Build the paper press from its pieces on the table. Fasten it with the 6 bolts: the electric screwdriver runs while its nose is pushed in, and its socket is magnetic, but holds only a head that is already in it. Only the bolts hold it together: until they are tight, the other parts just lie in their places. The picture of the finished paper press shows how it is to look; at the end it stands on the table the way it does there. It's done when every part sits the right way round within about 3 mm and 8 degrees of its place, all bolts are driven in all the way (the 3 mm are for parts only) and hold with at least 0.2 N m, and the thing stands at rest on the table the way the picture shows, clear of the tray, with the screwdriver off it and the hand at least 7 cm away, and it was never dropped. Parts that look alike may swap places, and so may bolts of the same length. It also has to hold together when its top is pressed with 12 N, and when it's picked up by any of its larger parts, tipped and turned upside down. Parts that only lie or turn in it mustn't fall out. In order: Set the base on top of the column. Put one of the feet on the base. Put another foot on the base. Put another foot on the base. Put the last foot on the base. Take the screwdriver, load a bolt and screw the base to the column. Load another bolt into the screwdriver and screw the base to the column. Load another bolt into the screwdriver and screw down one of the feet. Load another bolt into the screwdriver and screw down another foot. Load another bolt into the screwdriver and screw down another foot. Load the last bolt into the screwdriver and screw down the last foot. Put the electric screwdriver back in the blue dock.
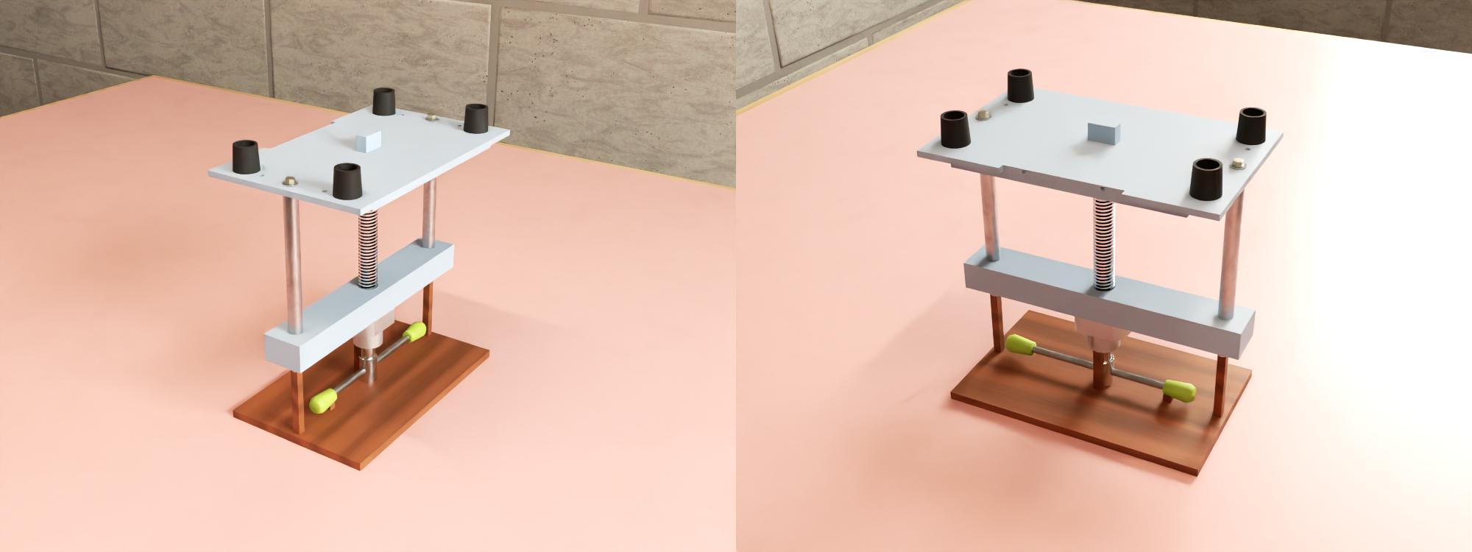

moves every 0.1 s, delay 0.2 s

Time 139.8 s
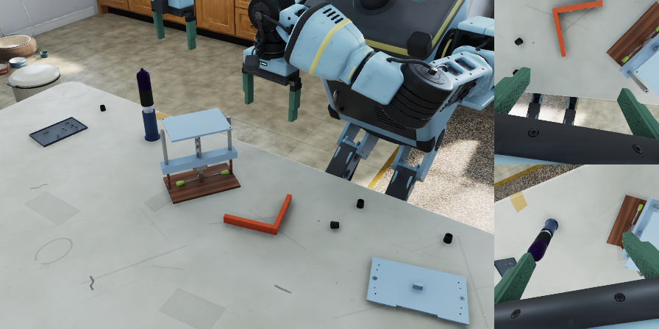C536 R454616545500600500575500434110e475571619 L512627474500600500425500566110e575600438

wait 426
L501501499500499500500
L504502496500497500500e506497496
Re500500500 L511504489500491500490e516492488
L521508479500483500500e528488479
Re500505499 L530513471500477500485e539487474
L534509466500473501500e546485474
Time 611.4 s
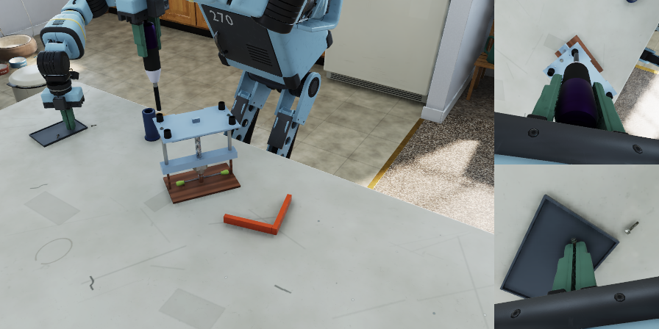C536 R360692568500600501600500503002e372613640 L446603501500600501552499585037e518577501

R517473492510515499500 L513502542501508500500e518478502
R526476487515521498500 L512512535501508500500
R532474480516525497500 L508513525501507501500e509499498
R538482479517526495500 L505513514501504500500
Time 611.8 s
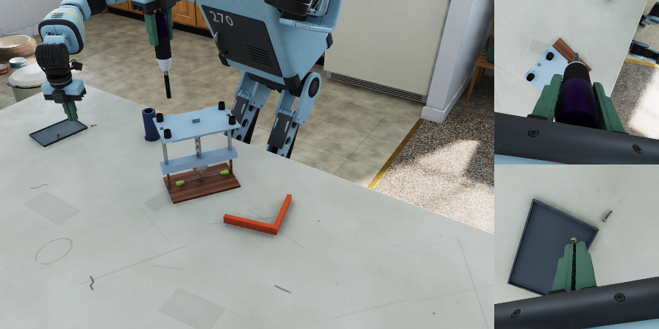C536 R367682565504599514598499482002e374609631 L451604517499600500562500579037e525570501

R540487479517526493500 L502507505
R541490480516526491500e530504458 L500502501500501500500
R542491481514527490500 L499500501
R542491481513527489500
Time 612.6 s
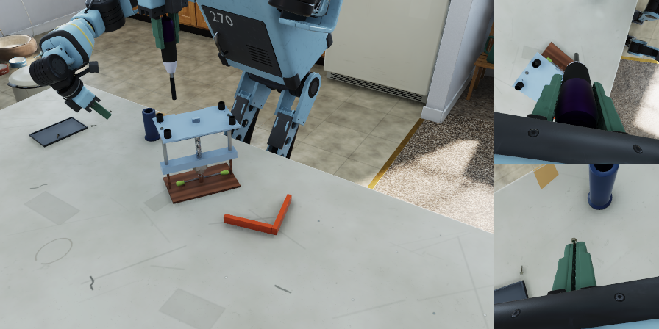C536 R403671546553578534555499416002e397614600 L452608521499600501565500576037e526571501

R544492479506527484500
R544490479504527483500
R543489479502527482500
R544488479500527482500
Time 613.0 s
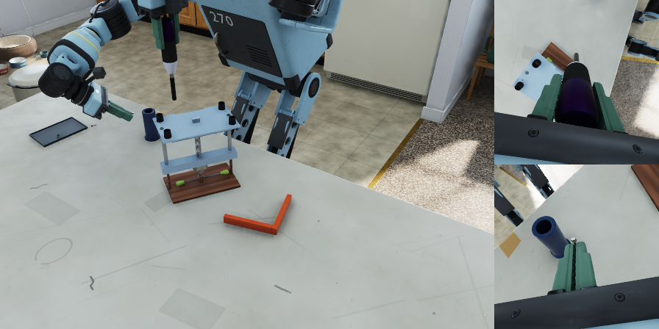C536 R422667537580559514518500402002e396621603 L452608521499600501565500576037e526571501

R544486478499528482500e488528533
R543483478497527482500
R540481479495527483500
R534481483494525485500
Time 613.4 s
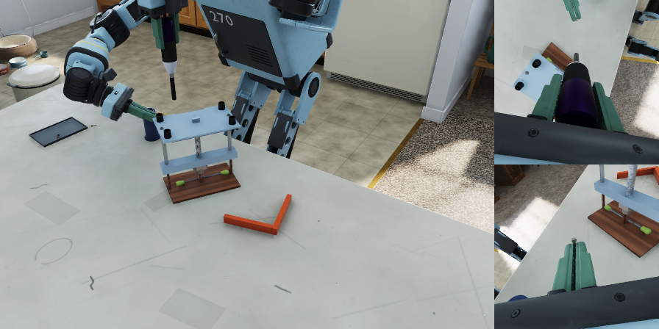C536 R441661527591535479478500402002e392632615 L452608521499600501565500576037e526570501

R525479487494521487500
R515485493495513492500
R507492498497506497500e498503506
R502497499499502499500
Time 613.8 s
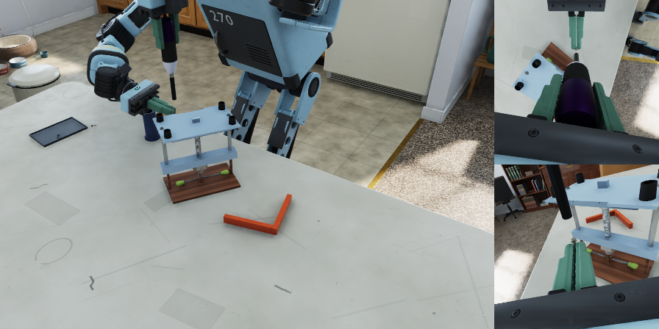C536 R452653521586516451450500413002e392642624 L452608521499600501565500576037e526571501

R501499500
R501499500
R500499500500501500500
hold
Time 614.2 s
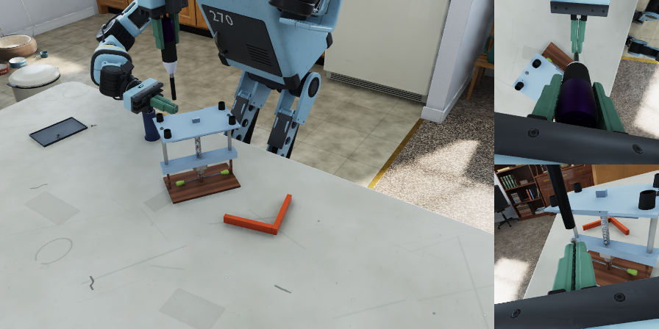C536 R453653521585515449449500414002e392642625 L452608521499600501565500576037e526571501

hold
R501500501
hold
hold
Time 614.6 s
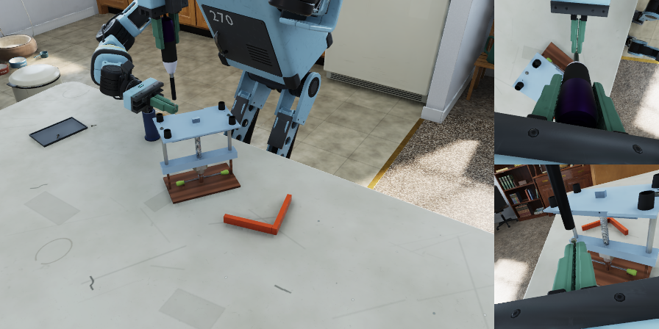C536 R453652521584515449448500415002e391642625 L452608521499600501565500576037e526571501

hold
hold
hold
R500500500
hold
hold
R500500500
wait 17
L500499501
L500501501
L500503501
L500507500
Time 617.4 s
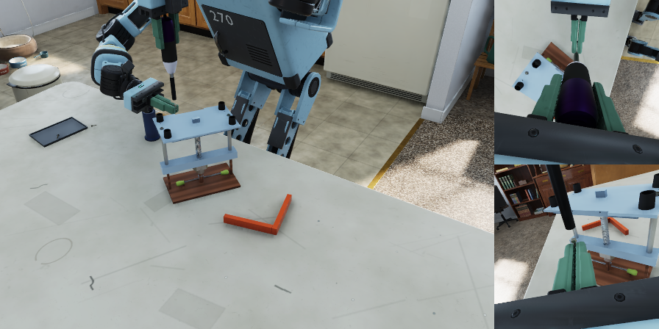C536 R453652521584515449448500415002e391642625 L452608521499600501565500576037e526571501

L500511500
R500499500 L500511500
L500507500
L500505500
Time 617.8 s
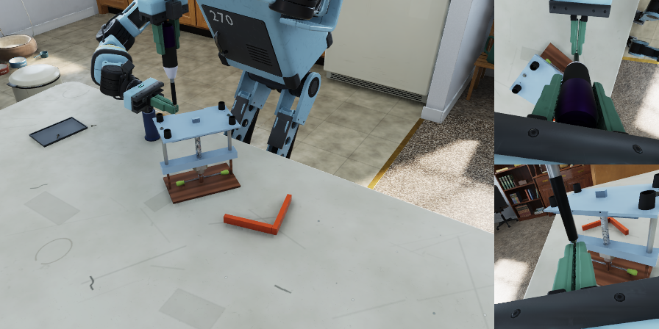C536 R453653521584516449448501415002e391642625 L452612521499600501565500576037e526573500

hold
L500501500
L500498500
L500497500
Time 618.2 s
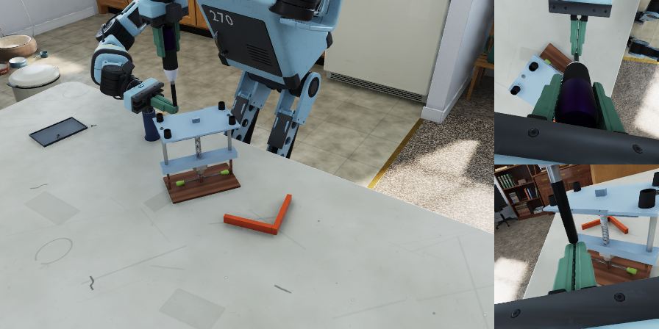C536 R453653521584516448448500415001e391642625 L452613521499600501565500576037e526573500

hold
hold
hold
hold
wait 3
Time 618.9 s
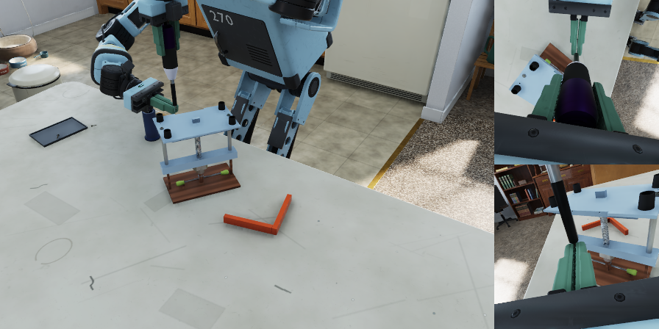C536 R453652521584515449448500415001e391642625 L452612521499600501565500576037e526573500

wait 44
R500500500499500500514
R500500500499500500512
hold
hold
hold
R499501501 L500497500
R497501502 L500495500
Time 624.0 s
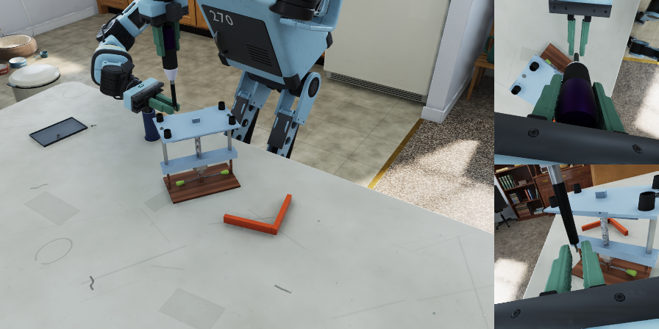C536 R453652521584515448448500415013e391642625 L452613521499600501565500576037e526573500

R493499505497498503500 L500488497
R489496507493497507504 L501482491500499500500
R485493508488495512500 L501478479500497500500
R482492508483493517500 L501479468500495500500
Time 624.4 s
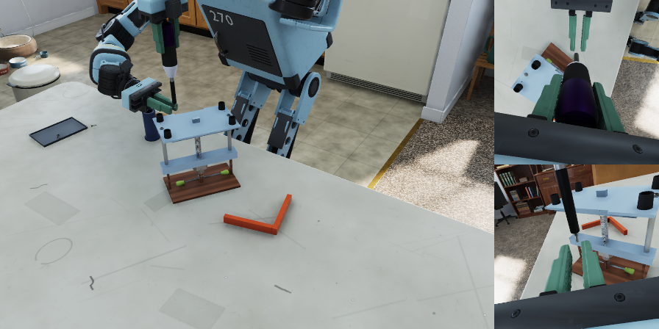C536 R450652523585516450450493414018e390641627 L452608519499600501564500576037e526572501

R480494509480491520500 L501482458500494500500
R480498510479489521500 L500486452500494500500e502495501
R480499510479488521500e491488503 L501490449500494500500
R480499509479488521500 L501494449499495500500e497498502
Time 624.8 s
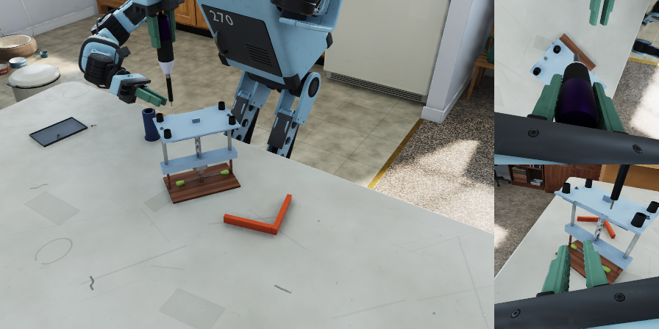C536 R442650527585527455469456416017e387637629 L452601502499600502558499581037e527570501

R480505510480488521500 L502502454499495500500
R478498508479487520504 L501499462499496501500
R480506511480485520500 L501506477500497500500
R480503510480485520500 L500503490
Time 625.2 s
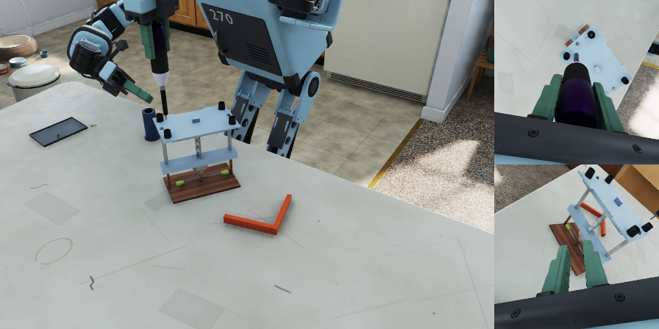C536 R433650531582540460502427432022e383633630 L453600482498600502552500585037e525570501

R481502511481484520500 L500500498
R482503511481483519500 L500499499
R482504511481482519500
R483505512482482519500e492492505 L500500499
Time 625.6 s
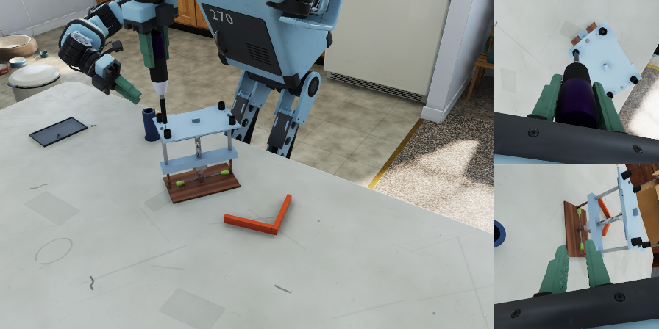C536 R424651536577553465539417461021e381630632 L453601479498600501551500586037e524571501

R483505513483481519500
R483507513483480519500
R483506513483479518500 L500497501
R484507514485479518505
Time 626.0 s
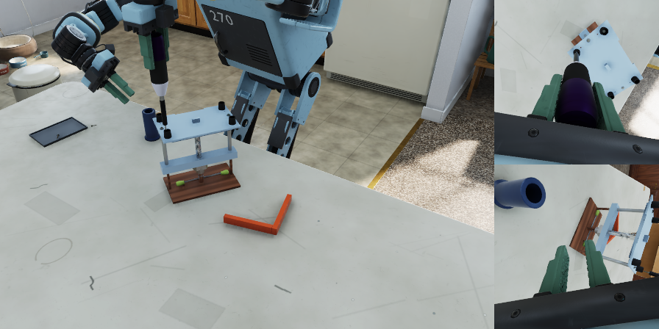C536 R416654541569565470568427498021e378627634 L453601479498600501551500586037e524571501

R483507513485478518500
R483508513486477517500
R484508514487477517500
R484509515488476517500e494493508
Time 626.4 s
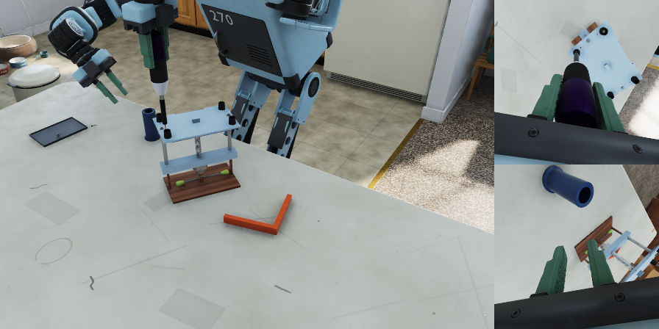C536 R409657547560576475579451538027e377625637 L453602479498600501551500586037e524571501

R483510515488475516500
R482510515489474516500
R483511515491474516500
R483512515492474516500
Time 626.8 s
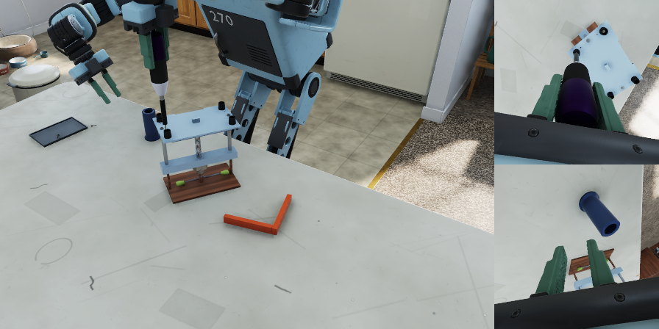C536 R402661553547586481566479572027e375623641 L453602479498600501551500586037e524571501

R483513515492473515500
R483513515493472514500
R483514516495472514500e497494508
R482513517496472514500
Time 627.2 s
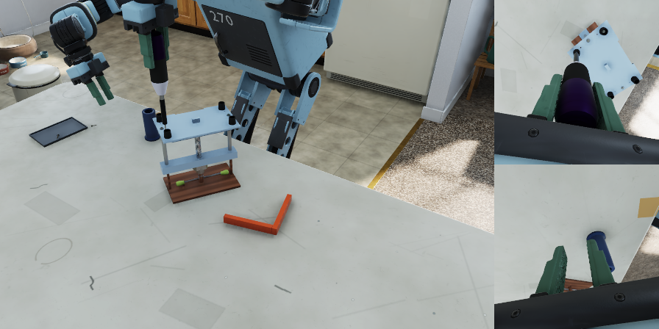C536 R394667560533593487534501594027e374622644 L453601479498600501551500586037e524571501

R481514516497471514500
R480517516498471514500
R481517515499471513500
R482519515501471512500
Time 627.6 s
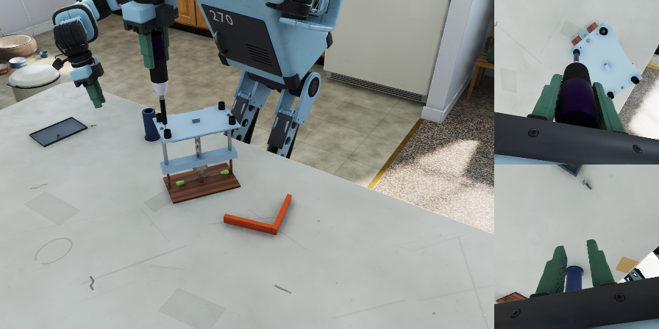C536 R386674567517598493490509599027e372620648 L453602479498600501551500586037e524571501

R484519513502473511500
R488517509502478509500
R493510505501486506500
R498504502500494503500
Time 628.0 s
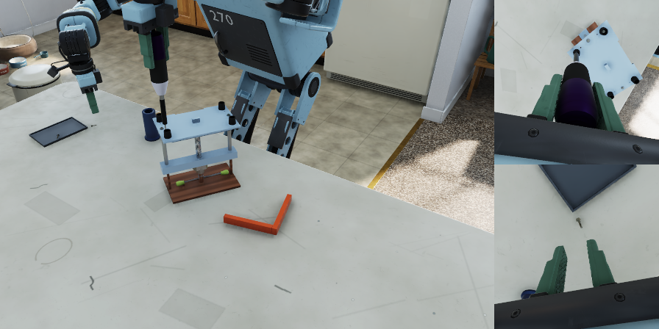C536 R379682572503600499452502587027e372621650 L453602479498600501551500586037e524571501

R499502500500497501500
hold
hold
R500500500
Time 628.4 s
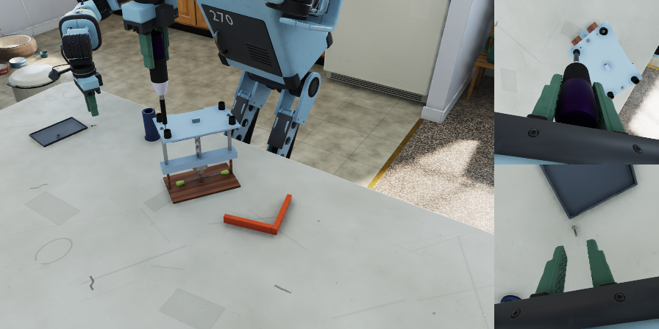C536 R378683573500600500446500584026e372621650 L453601479498600501551500586037e524571501

hold
hold
hold
hold
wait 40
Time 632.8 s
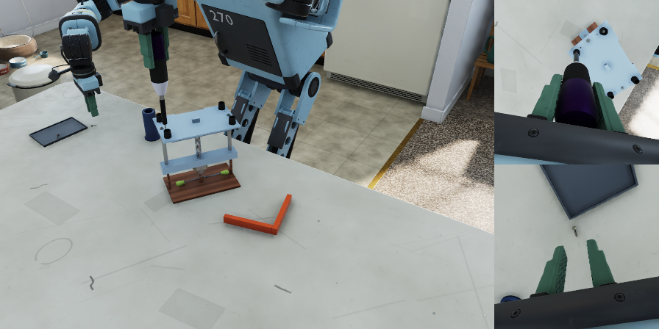C536 R378683573501600500446501584026e372621650 L453602479498600501551500586037e524571501

hold
hold
hold
hold
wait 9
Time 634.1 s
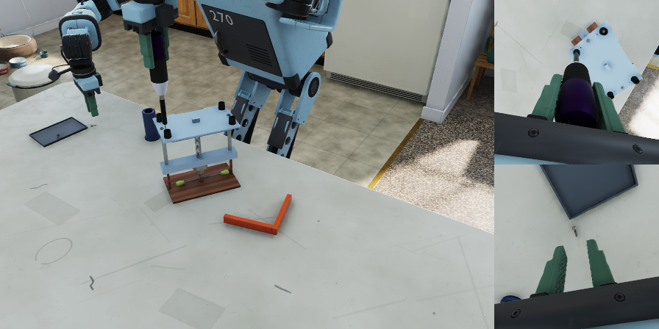C536 R378683573501600500446501584026e372621650 L453602479498600501551500586037e524571501

hold
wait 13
L502502500
L503505500
L502506500
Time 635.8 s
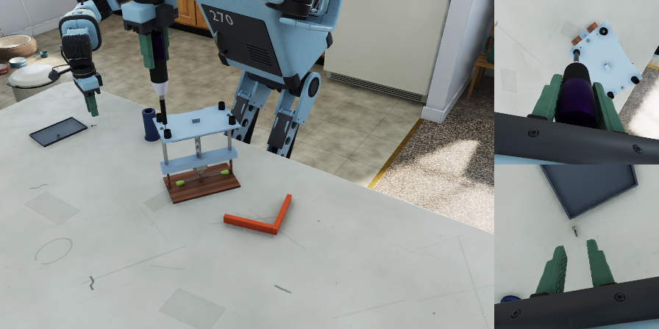C536 R378683573501600500446501584026e372621650 L453602479498600501551500586037e524571501

L500505501
L500505501
L500505500
L500504500
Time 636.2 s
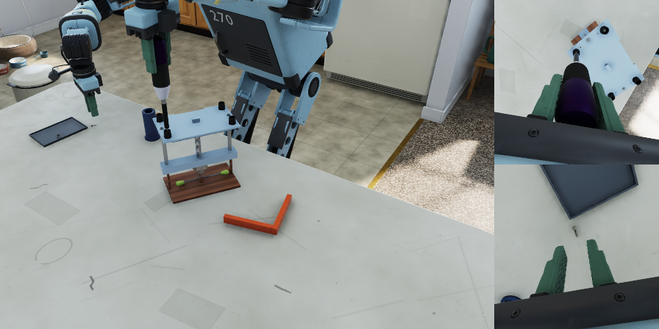C536 R378683573501600500446501584026e372621650 L454605479498600501551500586037e526573500

L500504501
L500504501
L500504500
L500505500
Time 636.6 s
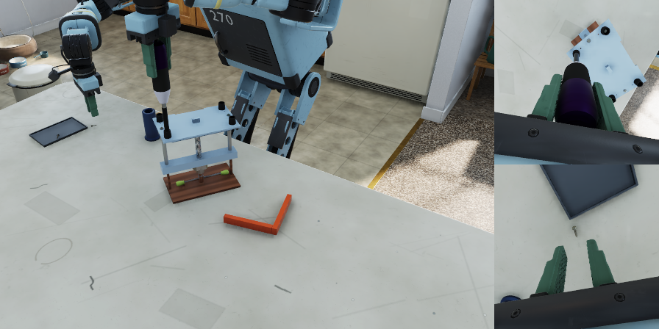C536 R378683573501600500446501584026e372621650 L454607479498600501551500586037e526574500

hold
hold
L500504500
hold
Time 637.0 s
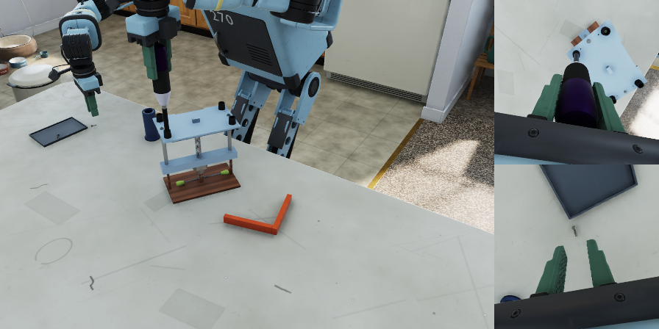C536 R378683573500600500446501584026e372621650 L454608479498600501551500586037e526575500

hold
hold
L500504499
hold
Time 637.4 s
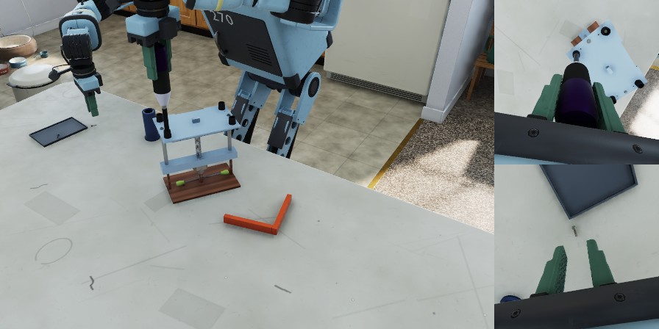C536 R378683573501600500446501584026e372621650 L454608480498600501551500586037e526575500

L500504500
L500504500
hold
hold
